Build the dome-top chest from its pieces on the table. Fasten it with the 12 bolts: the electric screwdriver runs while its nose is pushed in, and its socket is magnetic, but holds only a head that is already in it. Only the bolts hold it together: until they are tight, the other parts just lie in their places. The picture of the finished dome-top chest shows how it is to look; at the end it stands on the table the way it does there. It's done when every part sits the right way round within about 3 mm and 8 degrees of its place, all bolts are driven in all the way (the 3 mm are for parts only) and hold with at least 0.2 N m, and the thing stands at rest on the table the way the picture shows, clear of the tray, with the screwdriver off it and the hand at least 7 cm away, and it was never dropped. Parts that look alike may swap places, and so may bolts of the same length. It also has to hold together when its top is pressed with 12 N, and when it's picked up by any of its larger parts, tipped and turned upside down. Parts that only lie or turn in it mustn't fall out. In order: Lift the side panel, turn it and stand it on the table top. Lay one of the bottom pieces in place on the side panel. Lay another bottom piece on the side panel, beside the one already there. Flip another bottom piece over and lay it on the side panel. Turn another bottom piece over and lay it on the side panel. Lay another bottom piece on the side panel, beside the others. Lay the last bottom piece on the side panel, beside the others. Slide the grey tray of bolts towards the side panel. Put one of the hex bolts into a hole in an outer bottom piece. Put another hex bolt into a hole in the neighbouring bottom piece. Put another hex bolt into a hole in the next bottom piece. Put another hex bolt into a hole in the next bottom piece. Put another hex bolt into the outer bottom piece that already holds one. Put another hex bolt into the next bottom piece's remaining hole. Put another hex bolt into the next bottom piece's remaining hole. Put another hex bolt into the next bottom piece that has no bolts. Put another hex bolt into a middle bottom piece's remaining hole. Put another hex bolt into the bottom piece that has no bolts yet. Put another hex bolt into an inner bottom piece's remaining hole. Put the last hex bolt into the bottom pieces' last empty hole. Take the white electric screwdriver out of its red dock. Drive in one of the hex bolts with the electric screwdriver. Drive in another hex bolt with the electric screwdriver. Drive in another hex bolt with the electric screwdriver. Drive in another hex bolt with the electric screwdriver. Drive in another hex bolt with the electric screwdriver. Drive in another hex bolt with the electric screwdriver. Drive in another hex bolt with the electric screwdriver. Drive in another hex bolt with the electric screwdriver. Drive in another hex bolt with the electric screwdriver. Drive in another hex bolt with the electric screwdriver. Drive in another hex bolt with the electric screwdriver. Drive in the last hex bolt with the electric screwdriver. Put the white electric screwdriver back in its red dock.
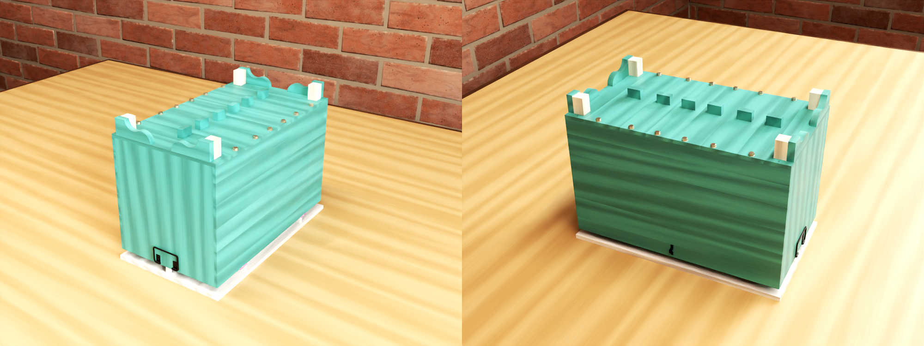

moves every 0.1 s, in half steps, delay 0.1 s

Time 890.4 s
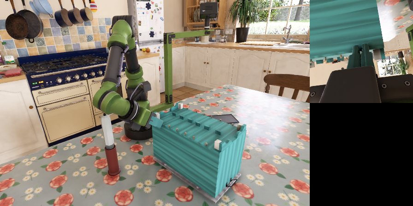C523 R499579395559562552434501575006e472498428

hold
hold
hold
hold
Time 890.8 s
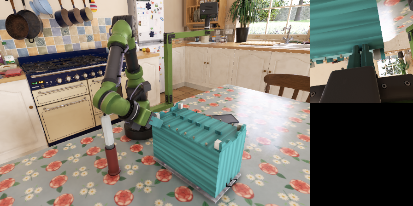C523 R499579395559562552434501575006e472498428

hold
hold
hold
hold
hold
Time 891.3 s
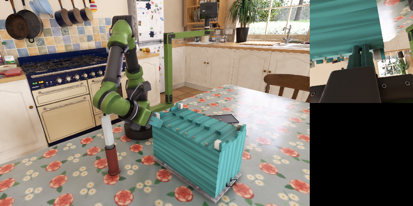C523 R499579395559562552434501575006e472498428

hold
hold
hold
hold
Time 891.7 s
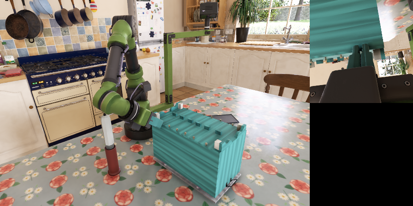C523 R499579395559562552434501575006e472498428

hold
hold
hold
hold
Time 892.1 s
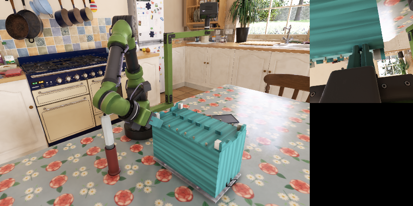C523 R499579395559562552434501575006e472498428

hold
hold
hold
hold
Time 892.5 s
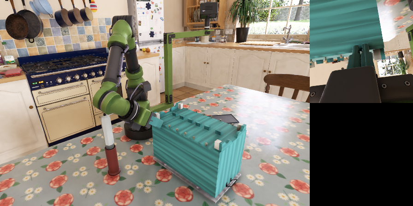C523 R499579395559562552434501575006e472498428

hold
hold
hold
hold
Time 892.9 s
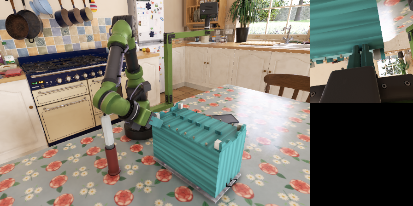C523 R499579395559562552434501575006e472498428

hold
hold
hold
hold
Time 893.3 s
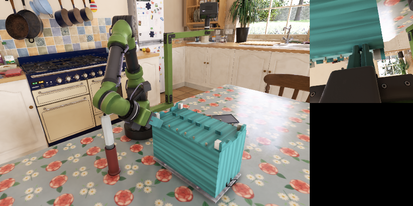C523 R499579395559562552434501575006e472498428

hold
hold
R500500500500498500514
R500500500500498500504
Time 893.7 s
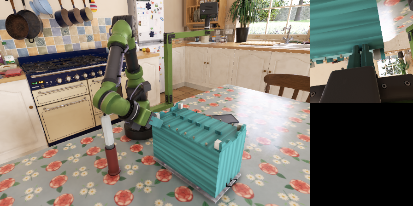C523 R499579395559562552434501575006e472498428

hold
hold
hold
hold
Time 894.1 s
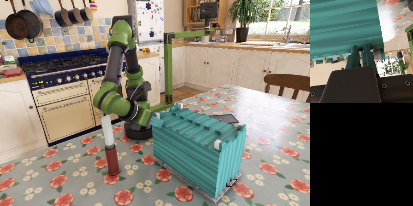C523 R499579395559562553433501574010e472498428

hold
hold
hold
hold
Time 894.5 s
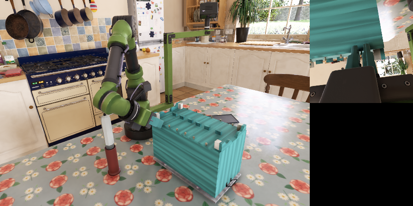C523 R499579395559562553433501574010e472498428

hold
hold
hold
hold
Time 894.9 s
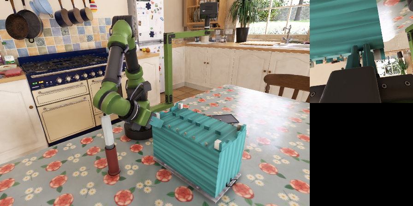C523 R499579395559562553433501574010e472498428

R495488496
R488470489500500500540
R475452484498504506540
R460438480495508514540
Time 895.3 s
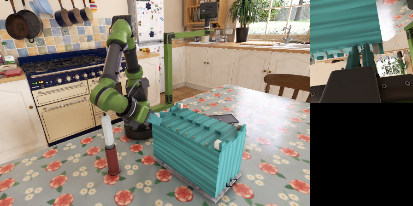C523 R497574393559562552433500574010e472498428

R444440479489512525539
R430452481487518535500
R422464488482522541500
R417472491479524546500
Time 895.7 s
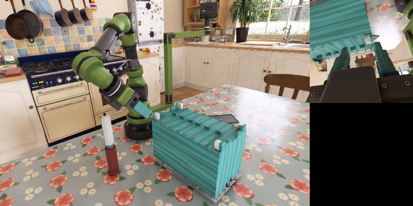C523 R485563389549577540443494582050e472495437

R416478496479524546500
R415480497479524546500
R418484500477524545500
R423486503475522544500
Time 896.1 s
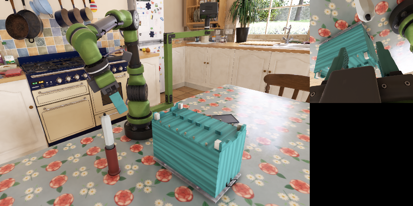C523 R466558387525595518461493592056e473493449

R439496502477520538500
R458510499480516530500
R478512499489508519500
R493506500494502508500
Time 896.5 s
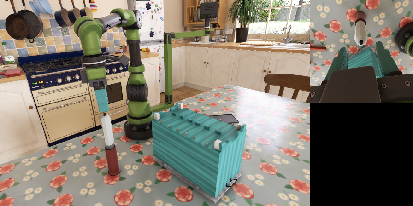C523 R455558388502600500475500597056e475492461

R500502500499500502500
hold
hold
hold
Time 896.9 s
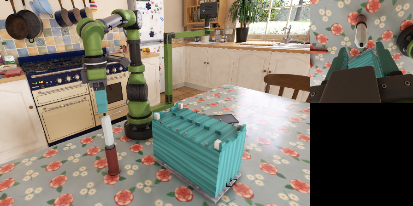C523 R455558388500600499475501597056e475492462

hold
hold
hold
hold
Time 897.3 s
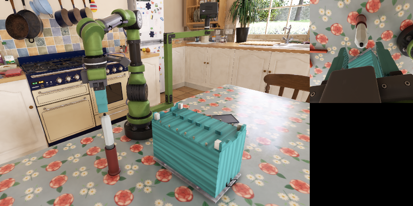C523 R455558388500600499475501597056e475492462

hold
hold
hold
hold
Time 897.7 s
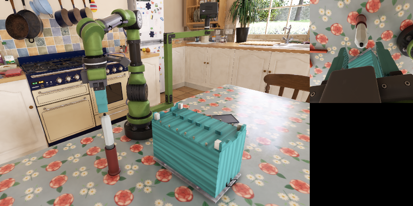C523 R455558388500600499475501597056e475492462

hold
hold
hold
hold
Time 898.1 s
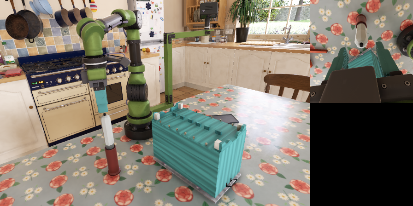C523 R455558388500600499475501597056e475492462

hold
hold
hold
hold
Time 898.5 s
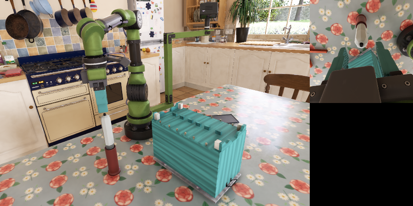C523 R455558388500600499475501597056e475492462

hold
hold
hold
hold
